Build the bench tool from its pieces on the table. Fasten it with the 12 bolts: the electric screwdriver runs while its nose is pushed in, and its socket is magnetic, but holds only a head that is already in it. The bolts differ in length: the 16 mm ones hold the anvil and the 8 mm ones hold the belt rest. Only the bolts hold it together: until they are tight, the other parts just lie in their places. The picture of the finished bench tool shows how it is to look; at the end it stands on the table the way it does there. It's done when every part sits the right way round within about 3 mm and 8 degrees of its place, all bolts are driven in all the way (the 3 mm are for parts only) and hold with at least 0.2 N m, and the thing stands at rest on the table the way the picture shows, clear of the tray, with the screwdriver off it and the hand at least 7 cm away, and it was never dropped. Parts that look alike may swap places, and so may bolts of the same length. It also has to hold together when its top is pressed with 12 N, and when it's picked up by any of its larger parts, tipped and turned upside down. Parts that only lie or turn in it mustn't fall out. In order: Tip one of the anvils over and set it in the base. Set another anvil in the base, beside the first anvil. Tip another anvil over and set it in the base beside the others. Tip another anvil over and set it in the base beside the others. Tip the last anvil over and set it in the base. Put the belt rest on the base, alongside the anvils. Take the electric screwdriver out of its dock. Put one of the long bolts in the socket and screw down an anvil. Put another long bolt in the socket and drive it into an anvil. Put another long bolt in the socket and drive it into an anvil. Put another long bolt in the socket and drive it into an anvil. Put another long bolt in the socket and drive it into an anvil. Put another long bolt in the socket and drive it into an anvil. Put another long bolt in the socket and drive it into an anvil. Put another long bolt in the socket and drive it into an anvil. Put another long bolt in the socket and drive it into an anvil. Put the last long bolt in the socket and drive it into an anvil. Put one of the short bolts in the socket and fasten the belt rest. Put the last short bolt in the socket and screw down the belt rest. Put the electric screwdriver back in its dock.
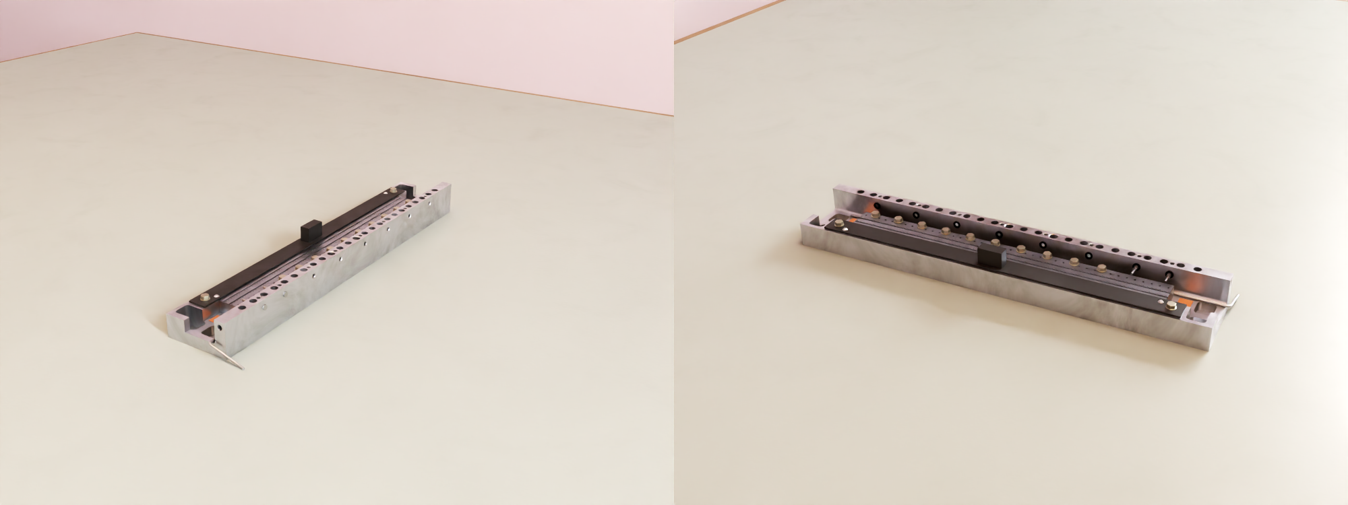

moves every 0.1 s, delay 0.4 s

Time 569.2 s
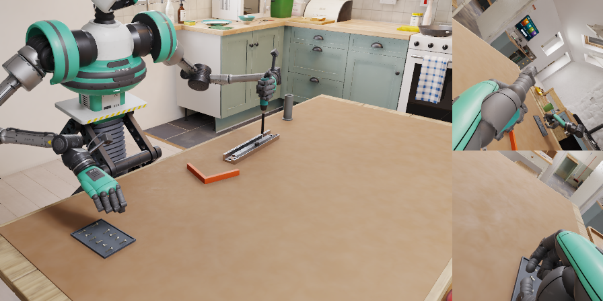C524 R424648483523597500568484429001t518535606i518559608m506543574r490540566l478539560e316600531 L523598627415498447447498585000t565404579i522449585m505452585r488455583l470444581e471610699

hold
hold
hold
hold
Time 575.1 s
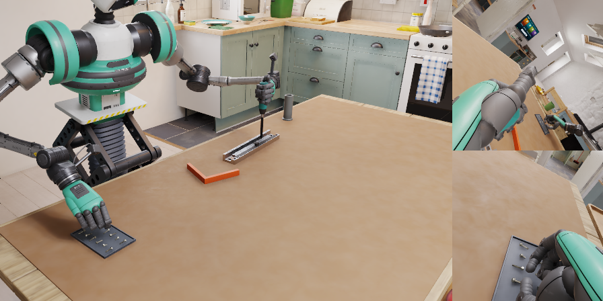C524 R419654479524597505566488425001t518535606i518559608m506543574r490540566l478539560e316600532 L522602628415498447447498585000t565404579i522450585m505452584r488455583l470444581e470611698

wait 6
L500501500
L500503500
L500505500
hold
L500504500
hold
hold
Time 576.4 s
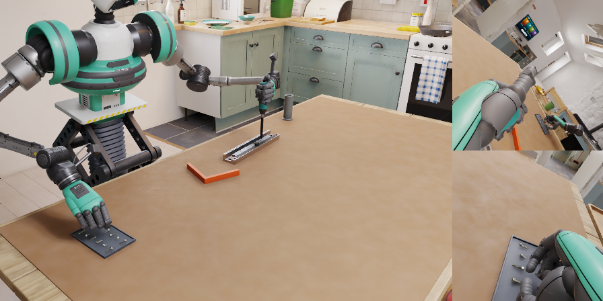C524 R419654479524597505566488425001t518535606i518559608m506543574r490540566l478539560e316600532 L522602628415499447447499585000t565404579i522449585m505452584r488455583l470444581e470611698

L501504500
hold
hold
hold
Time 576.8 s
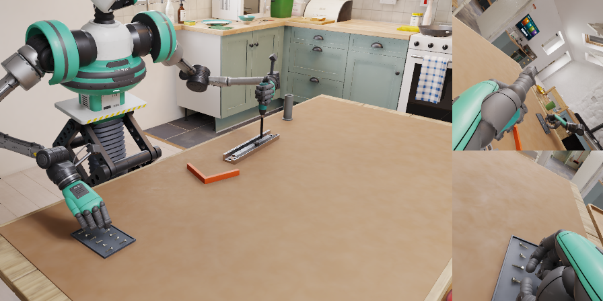C524 R419654479524597505566488425001t518535606i518559608m506543574r490540566l478539560e316600532 L522603628415499447447499585000t565404579i522449585m505452584r488455583l470444581e470611698

L500504501
hold
hold
L501504500
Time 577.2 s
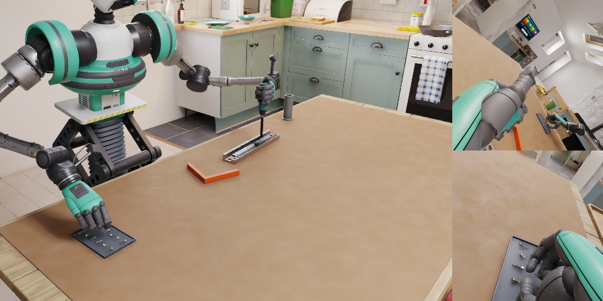C524 R419654479524597505566488425001t518535606i518559608m506543574r490540566l478539560e316600532 L522603627415499447447499585000t565404579i522449585m505452585r488455583l470444582e470611698

hold
hold
hold
L501504500
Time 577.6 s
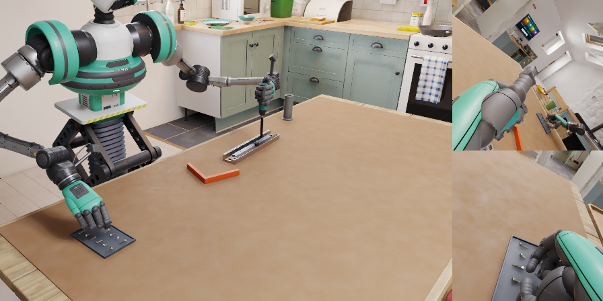C524 R419654479524597505566488425001t518535606i518559608m506543574r490540566l478539560e316600532 L522604628415499447447499585000t565404579i522449585m505452585r488455583l470444582e470612698

hold
hold
L500504500
hold
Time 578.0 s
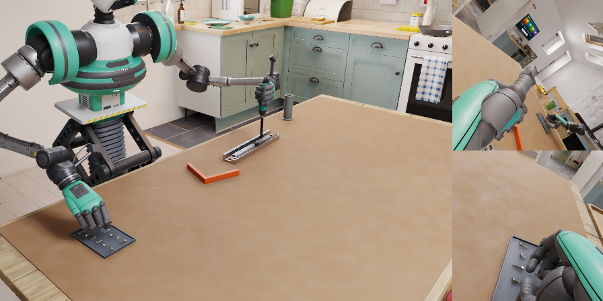C524 R419654479524597505566488425001t518535606i518559608m506543574r490540566l478539560e316600532 L522604628415499447447499585000t565404579i522449585m505452585r488455583l470444582e470612698

hold
L501504501
hold
L501504500
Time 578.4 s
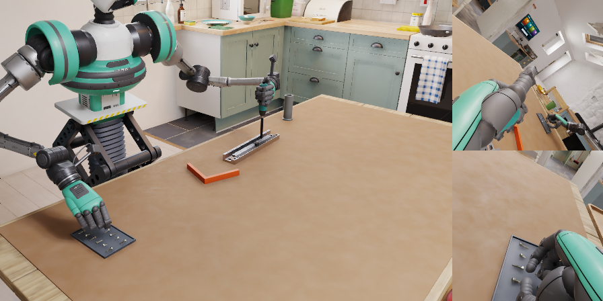C524 R419654479524597505566488425001t518535606i518559608m506543574r490540566l478539560e316600532 L522604628415499447447499585000t565404579i522449585m505452585r488455583l470444582e470612698

hold
hold
L501504500
hold
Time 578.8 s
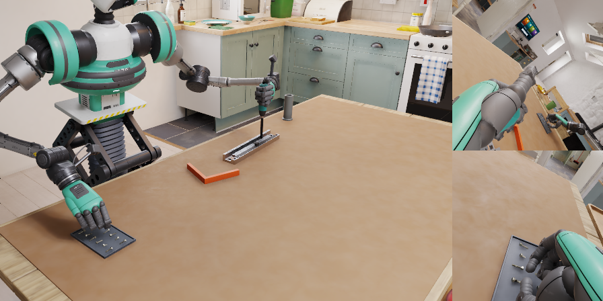C524 R419654479524597505566488425001t518535606i518559608m506543574r490540566l478539560e316600532 L522604628415499447447499585000t565404579i522449585m505452585r488455583l470444582e470612698

hold
L501504500
hold
hold
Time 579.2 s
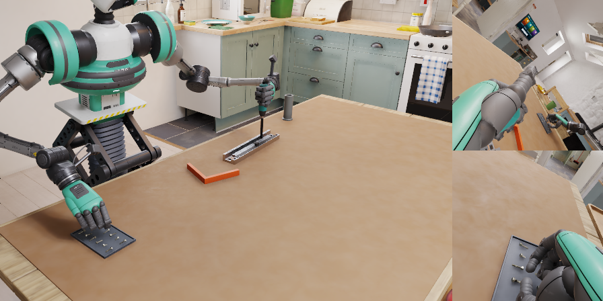C524 R419654479524597505566488425001t518535606i518559608m506543574r490540566l478539560e316600532 L522604628415499447447499585000t565404579i522449585m505452585r488455583l470444582e470612698

L500505501
hold
L501504500
hold
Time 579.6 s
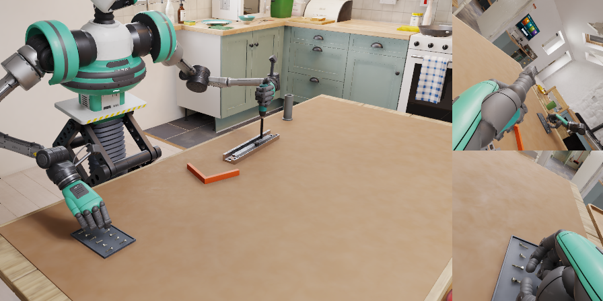C524 R419654479524597505566488425001t518535606i518559608m506543574r490540566l478539560e316600532 L522605627415499447447499585000t565404579i522449585m505452585r488455583l470444582e470612698

hold
hold
hold
L501505500
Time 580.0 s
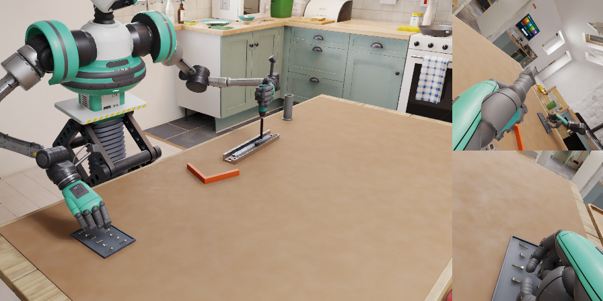C524 R419654479524597505566488425001t518535606i518559608m506543574r490540566l478539560e316600532 L522605628415500447447499585000t565405579i522449585m505452585r488455583l470444582e470612698

Lm500501496
L500504501r500501497
hold
L501504500
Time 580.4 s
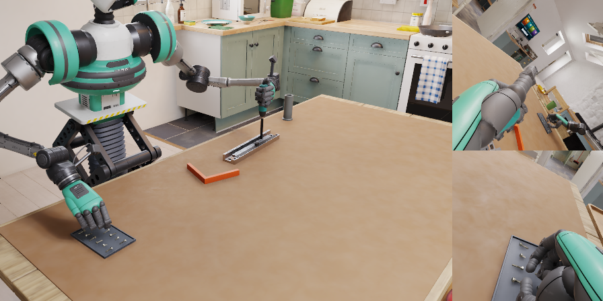C524 R419654479524597505566488425001t518535606i518559608m506543574r490540566l478539560e316600532 L522605627416499446446499584000t565405579i522449585m505452585r488454584l470444582e470612698

hold
hold
hold
Le492533454
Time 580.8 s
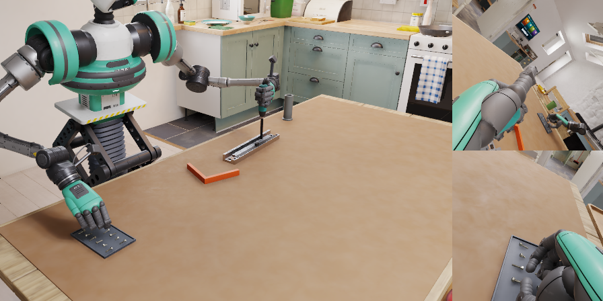C524 R419654479524597505566488425001t518535606i518559608m506543574r490540566l478539560e316600532 L522605628415500447447499585000t565405579i522449585m505452585r488455583l470444582e470612698

hold
hold
hold
hold
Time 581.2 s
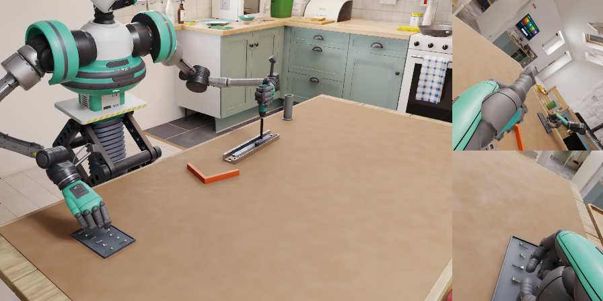C524 R419654479524597505566488425001t518535606i518559608m506543574r490540566l478539560e316600532 L522605628415500447447500585000t565405579i522449585m505452585r488455583l470444582e469617691

hold
hold
hold
hold
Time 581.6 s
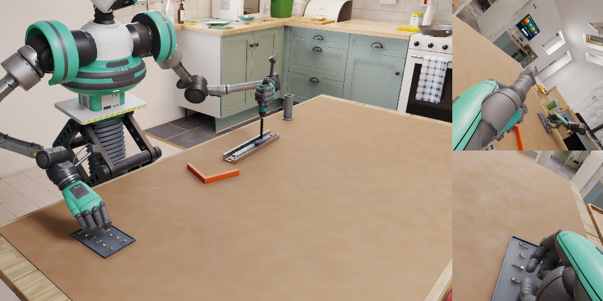C524 R419654479524597505566488425001t518535606i518559608m506543574r490540566l478539560e316600532 L522605628416500446446499584000t565405579i522449585m505452585r488455583l470444582e468620686

hold
hold
hold
hold
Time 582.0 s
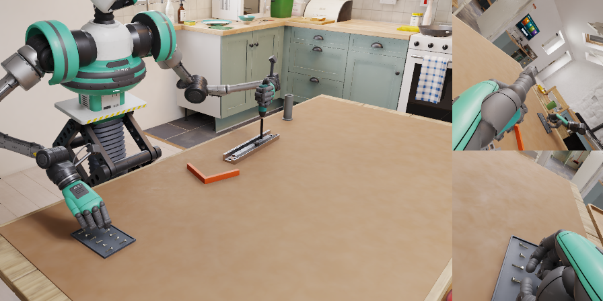C524 R419654479524597505566488425001t518535606i518559608m506543574r490540566l478539560e316600532 L522605627415500447447499585000t565405579i522449585m505452585r488455583l470444582e468620686

hold
hold
hold
hold
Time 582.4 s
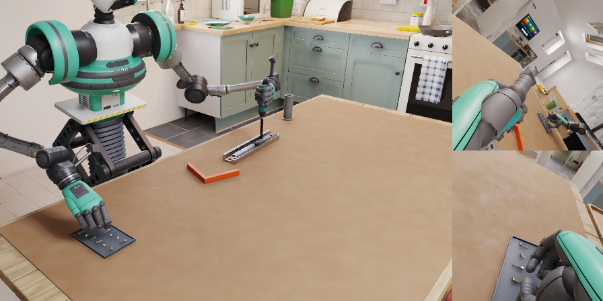C524 R419654479524597505566488425001t518535606i518559608m506543574r490540566l478539560e316600532 L522605627415500447447499585000t565405579i522449585m505452585r488455583l470444582e468620686

hold
hold
hold
hold
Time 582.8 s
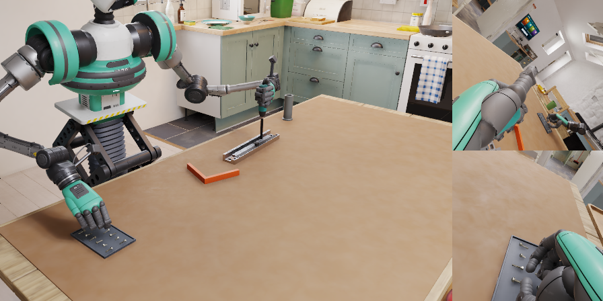C524 R419654479524597505566488425001t518535606i518559608m506543574r490540566l478539560e316600532 L522605627415500447447499585000t565405579i522449585m505452585r488455583l470444582e468620686

hold
hold
hold
hold
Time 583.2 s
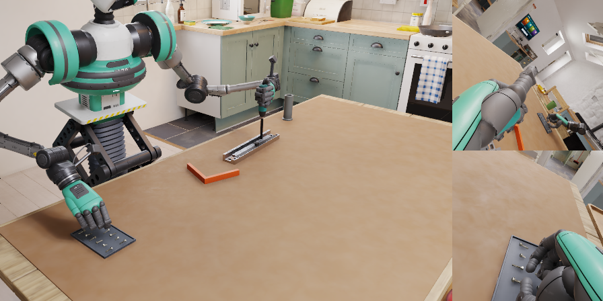C524 R419654479524597505566488425001t518535606i518559608m506543574r490540566l478539560e316600532 L522605627415500447447499585000t565405579i522449585m505452585r488455583l470444582e468620686

hold
hold
hold
hold
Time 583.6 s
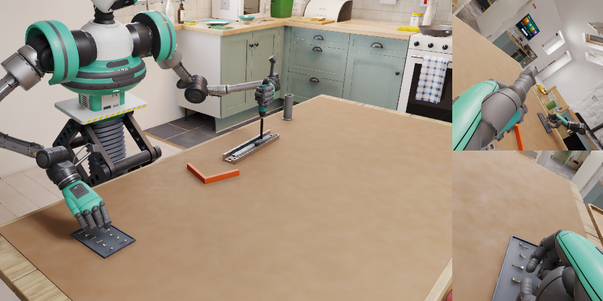C524 R419654479524597505566488425001t518535606i518559608m506543574r490540566l478539560e316600532 L522605627415500447447499585000t565405579i522449585m505452585r488455583l470444582e468620686

hold
hold
hold
hold
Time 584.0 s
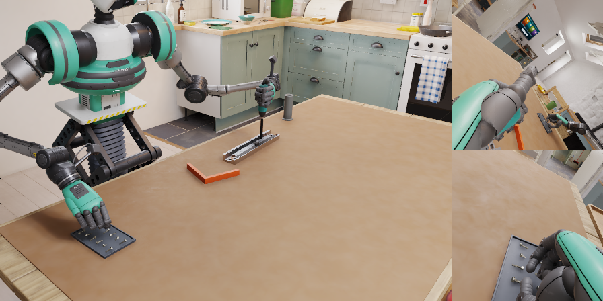C524 R419654479524597505566488425001t518535606i518559608m506543574r490540566l478539560e316600532 L522605627415500447447499585000t565405579i522449585m505452585r488455583l470444582e468620686

hold
hold
hold
hold
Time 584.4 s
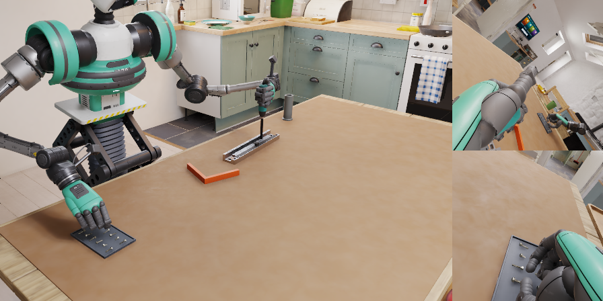C524 R419654479524597505566488425001t518535606i518559608m506543574r490540566l478539560e316600532 L522605627415500447447499585000t565405579i522449585m505452585r488455583l470444582e468620686

hold
hold
hold
hold
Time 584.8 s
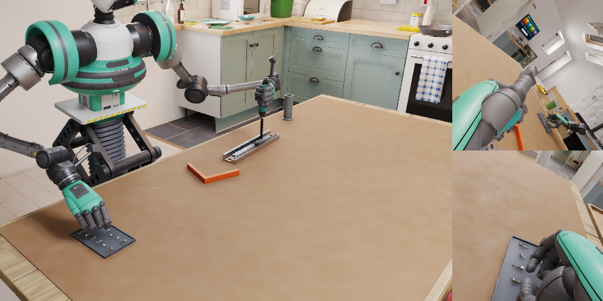C524 R419654479524597505566488425001t518535606i518559608m506543574r490540566l478539560e316600532 L522605627415500447447499585000t565405579i522449585m505452585r488455583l470444582e468620686

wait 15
R501501501
R502503501
R503505502
R503505502500501500500
R502505501
R502505501
R502505501
R501504500
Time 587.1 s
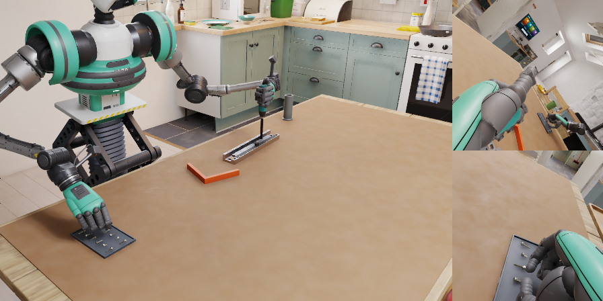C524 R420656479524597505565488425001t518535606i518559608m506543574r490540566l478539560e317601532 L522605627415500447447499585000t565405579i522449585m505452585r488455583l470444582e468620686

R500504499
R500504499
R501503500
R501502501
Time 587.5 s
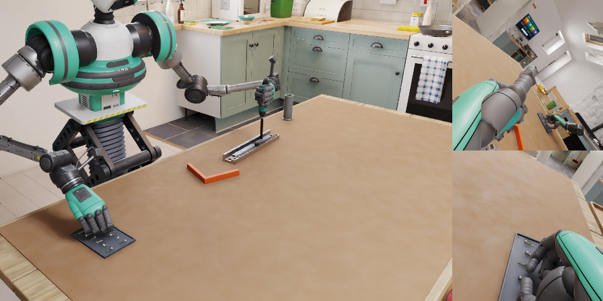C524 R420658480524597505565488425001t518535606i518559608m506543574r490540566l478539560e317603533 L522605627415500447447499585000t565405579i522449585m505452585r488455583l470444582e468620686

R500502500
R500503500
hold
R501500500 L501500500500500500500
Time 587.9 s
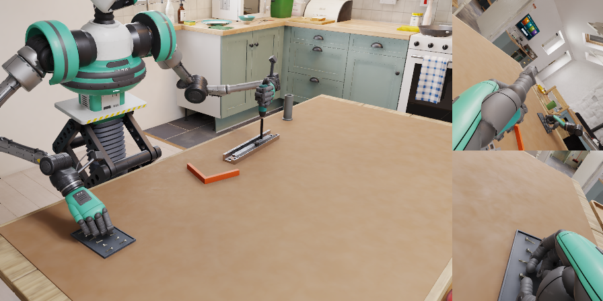C524 R420659479524597505565488425001t518535606i518559608m506543574r490540566l478539560e318603533 L522605627415500447447499585000t565405579i522449585m505452585r488455583l470444582e468620686

hold
hold
Rt500499501
hold
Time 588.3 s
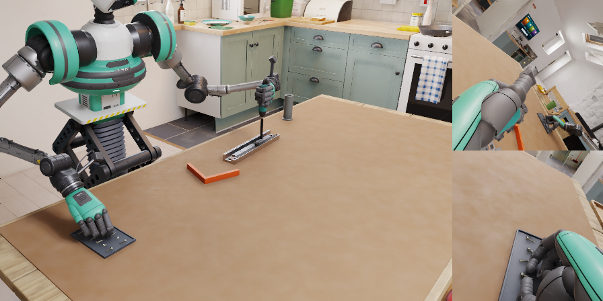C524 R420660480524597505565488425000t518536606i518559608m506543574r490540566l478539560e318603533 L522605628415500447447499585000t565405579i522449585m505452585r488455583l470444582e468620686

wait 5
Rt499498500
Rt499498501
hold
Rt500499501i500499500
R500501500t500504500i500495500
hold
Ri501495500
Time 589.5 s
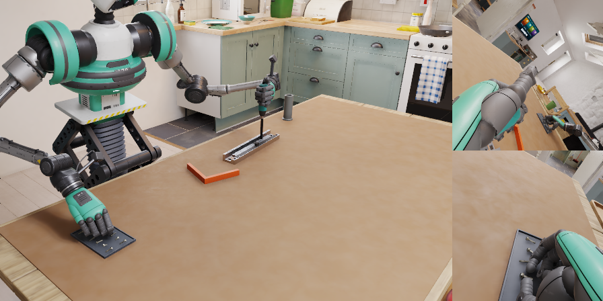C524 R420660479524597505565488425001t517535606i518559608m506543574r490540566l478539560e318603533 L522604628415500447447499585000t565405579i522449585m505452585r488455583l470444582e468620686

Ri501496500
Rt500502501
Rt500503501
Rt500502498i500496497l501501499
Rt502508494i502490493m500500498r500500498l501501498
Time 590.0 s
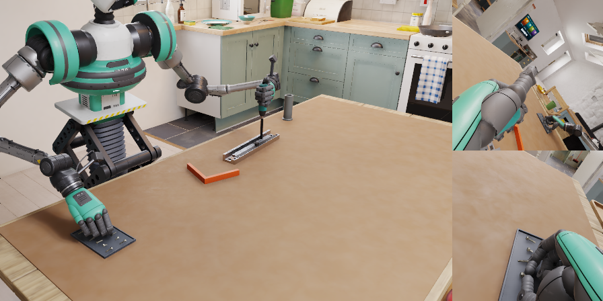C524 R420660479524597505565488425000t517539606i519553608m506543574r490540566l478539560e318603533 L522604628415500447447499585000t565405579i522449585m505452585r488455583l470444582e468620686

Rt502514490i503485489m500500497r500500497l501500497
R501501500t502515490i503485489m500500497l501500497
Rm500500497r500500497
Ri503485489m500500497r500500497l500500498
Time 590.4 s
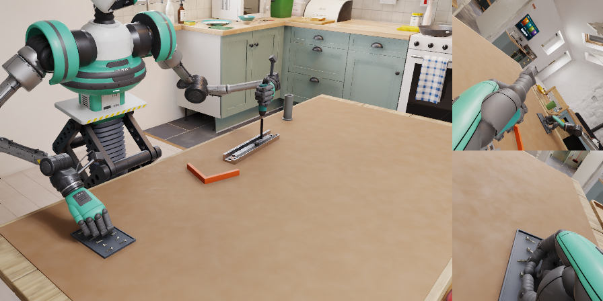C524 R420660479524597505565488425000t517540606i519552608m506543574r490540566l479539559e318603533 L522604628415500447447499585000t565405579i522449585m505452585r488455583l470444582e468620686

Rm500500497l500500498
Rm500500497r500501497l500500498
Rm500500497l500501498
Rm500500497r500501497l500501498
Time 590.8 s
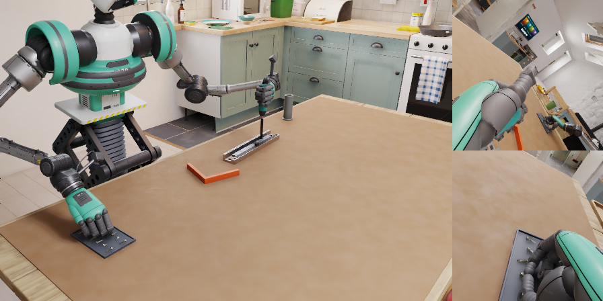C524 R420660479524597505565488425000t518540606i520552608m506543570r490540562l479539556e318603533 L522604628415500447447499585000t565405579i522449585m505452585r488455583l470444582e468620686

Rl500501498
Rm500501498r500501498
Rl500501499
Rm500501499r500501499
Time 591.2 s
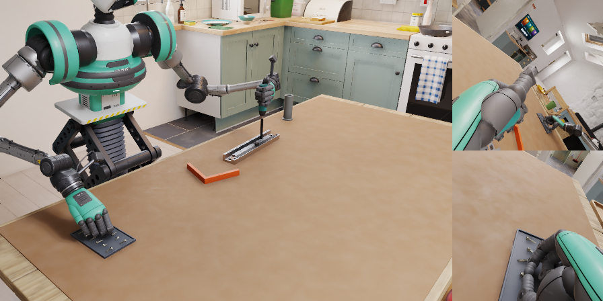C524 R420660479524597505565488425000t518540606i519552608m507543565r490541558l479540552e318603533 L522604628415500447447499585000t565405579i522449585m505452585r488455583l470444582e468620686

Rr500501499
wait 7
Re504515512
hold
hold
hold
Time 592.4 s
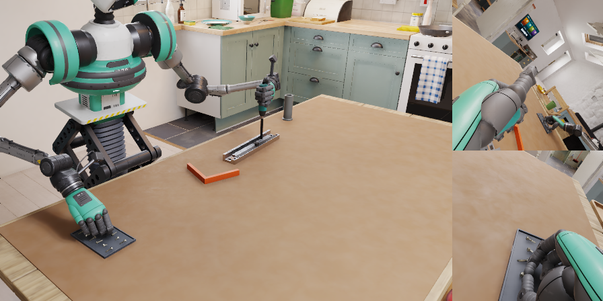C524 R420660479524597505565488425000t518540606i519552608m507545563r490543556l478541551e318603533 L522604628415500447447499585000t565405579i522449585m505452585r488455583l470444582e468620686

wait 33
L501501500
R500498500 L500487500
R500495500 L500470501
R500491499 L501468502
R499490500 L500478501
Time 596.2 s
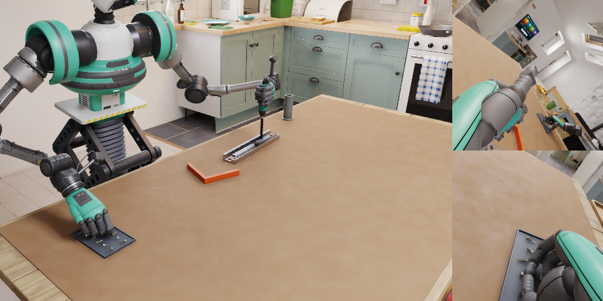C524 R420660479524597505565488425000t518540606i519552608m507545563r490543556l478541551e319607536 L522604628415500447447499585000t565405579i522449585m505452585r488455583l470444582e468620686

R499490500 L500489500
R500491500
R501494500
hold
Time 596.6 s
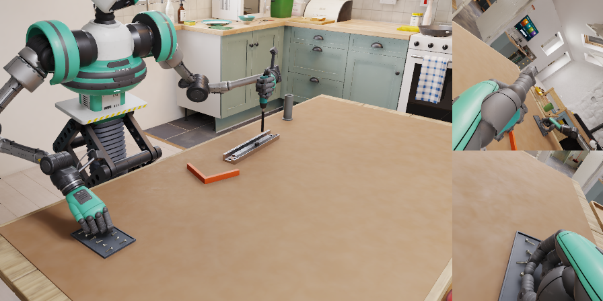C524 R420657479524597505565488425000t518540606i519552608m507545563r490543556l478541551e318606535 L522594628415499447447499585000t565405579i522450585m505453585r488455583l470444581e470618687

hold
hold
hold
hold
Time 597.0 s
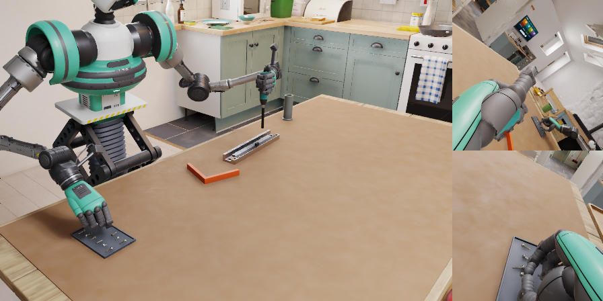C524 R421654479524597505565488425000t518540606i519552608m507545563r490543556l478541551e318605535 L522593628415499447447499585000t565405579i522450585m505453585r488455583l470444581e470618687

hold
hold
hold
hold
hold
hold
hold
hold
hold
hold
hold
hold
hold
Ri503485490
hold
hold
Rt502516489
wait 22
R500493500 L496497495
R500482501 L490495486501501499500
R503478504503499498500 L483493475501502499500
R507480508506498495500 L477491466500503500500
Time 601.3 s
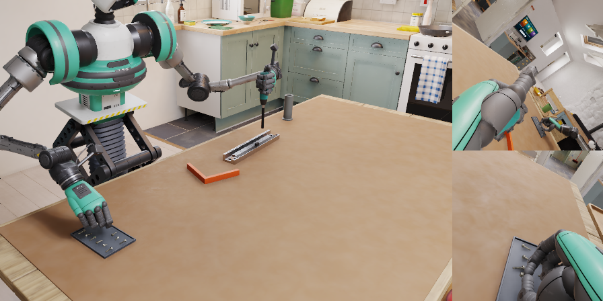C524 R421654479524597505565488425000t518540606i519552608m507545563r490543556l478541551e318605535 L522593628415499447447499585000t565405579i522450585m505453585r488455583l470444581e470618687

R510485509508498493500 L474488460500503500500
R511491510509497493500 L473487457500502499500
R512494511510497493500 L472487457500502499500
R513495512510497492500 L471487458500503500500
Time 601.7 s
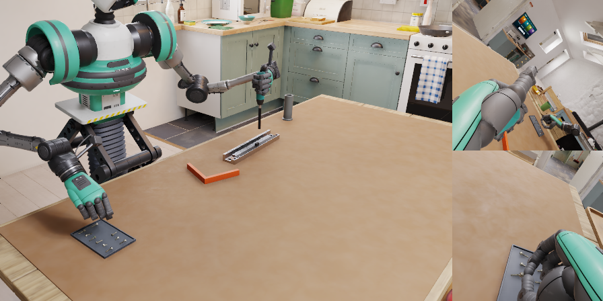C524 R422647481527596509565489425000t518540606i519552608m507545563r490543556l478541551e317603533 L515590618414499449449499586000t565405579i522450585m505453585r488455583l470444581e468620685

R512495513510497492500 L471488459500503500500
R511495513509497492500 L472488459500502500500
R512494512509497492500 L474488459500502500500
R513494512509497493500 L475486459500502500500
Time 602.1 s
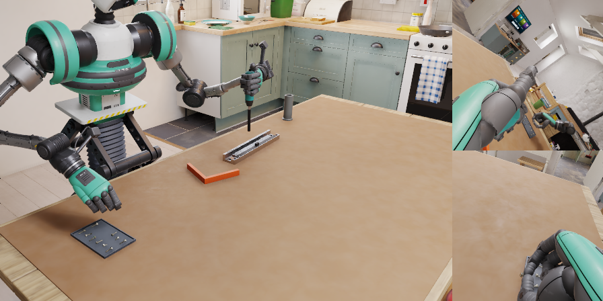C524 R428643487536590524568492427000t518540606i519552608m507545563r490543556l478541551e318603532 L503585600412499453453499588000t565405579i522450585m505453584r488455583l470444581e467623679

R513495512509497493500 L475486459500502499500
R514495512510497492500 L474487459500502499500
R513495512510497492500 L473487459501502500500
R512495511509498493500 L472487458501502500500
